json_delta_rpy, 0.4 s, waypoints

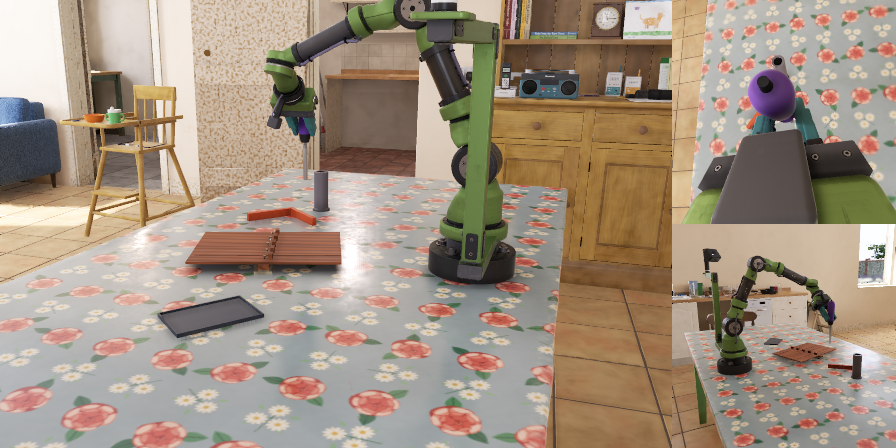R 435 -174 243, 6 -72 -70, -100 -8 0, 31. Camera -163 1224 426, 33 -90 -27, -94 -35 0

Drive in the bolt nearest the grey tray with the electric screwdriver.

{"arm": {"position": {"x": -23.3, "y": 146.5, "z": -1.5}, "rotation": {"roll": 0.5, "pitch": 0.1, "yaw": 10.7}, "grip": 0.00}}
